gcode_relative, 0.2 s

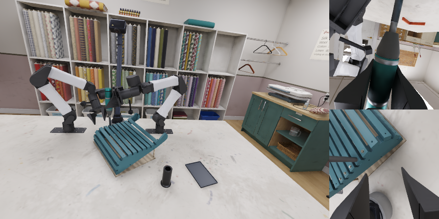R 114 -95 101, 49 39 -78, 6 -91 -42, 62. L 155 -32 221, 17 -95 -27, 98 17 0, 37. Camera 990 135 556, -91 18 -37, 15 98 11

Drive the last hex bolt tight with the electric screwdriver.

T1 G91 G1 X0.0 Y0.0 Z0.0 A0.0 B0.0 C0.0 S61.5
T2 G91 G1 X0.5 Y-1.0 Z-3.2 A0.5 B0.3 C-0.1 S27.2
